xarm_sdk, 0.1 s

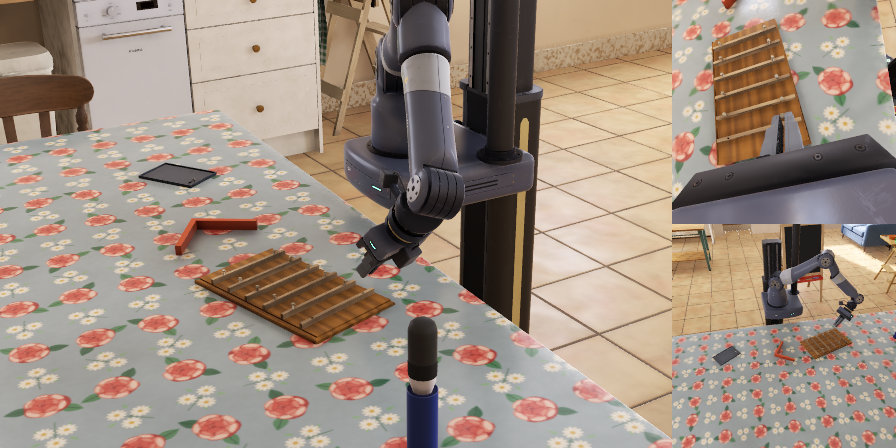R 340 362 68, 20 -62 -76, -95 -31 1, 6. Base. Camera 1000 1652 773, -39 -83 -40, -90 44 -3
arm.set_servo_cartesian([339.6, 361.9, 68.3, 179.4, -40.8, -71.7])
arm.set_gripper_position(46)
base.move(0.0, 0.0, 0.0)

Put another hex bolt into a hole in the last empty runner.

arm.set_servo_cartesian([339.0, 363.9, 52.7, 180.0, -40.9, -71.6])
arm.set_gripper_position(2)
